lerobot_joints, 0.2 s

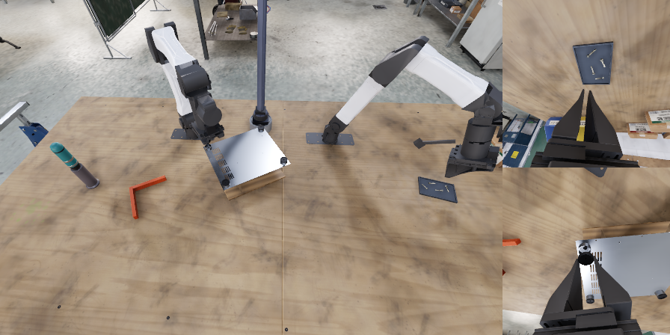R joints 37 -12 113 74 90 0, 216 -183 128, 7 6 -100, -60 80 0, 26. L joints -55 19 88 51 88 2, 303 625 96, 25 27 -93, -82 57 -5, 8. Camera 806 51 719, -62 -8 -78, -8 100 -4
{"right_j1.pos": 36.6, "right_j2.pos": -12.3, "right_j3.pos": 113.2, "right_j4.pos": 73.8, "right_j5.pos": 89.9, "right_j6.pos": 0.0, "right_grip.pos": 34, "left_j1.pos": -54.5, "left_j2.pos": 18.9, "left_j3.pos": 88.4, "left_j4.pos": 51.2, "left_j5.pos": 87.5, "left_j6.pos": 1.8, "left_grip.pos": 11}

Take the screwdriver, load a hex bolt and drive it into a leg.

{"right_j1.pos": 36.6, "right_j2.pos": -12.3, "right_j3.pos": 113.2, "right_j4.pos": 73.8, "right_j5.pos": 89.9, "right_j6.pos": 0.0, "right_grip.pos": 31, "left_j1.pos": -54.5, "left_j2.pos": 21.4, "left_j3.pos": 87.5, "left_j4.pos": 50.7, "left_j5.pos": 89.6, "left_j6.pos": 1.5, "left_grip.pos": 11}
